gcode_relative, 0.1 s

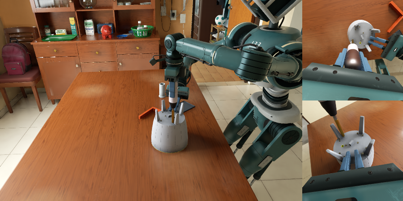R 472 76 156, 32 76 -56, 92 -38 1, 13. L 484 176 298, 0 0 -100, -38 -93 0, 36. Base. Camera 595 1004 716, -2 -88 -48, -100 3 -3

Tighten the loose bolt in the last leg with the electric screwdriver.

T2 G91 G1 X0.0 Y0.0 Z0.0 A0.0 B0.0 C0.0 S0.4
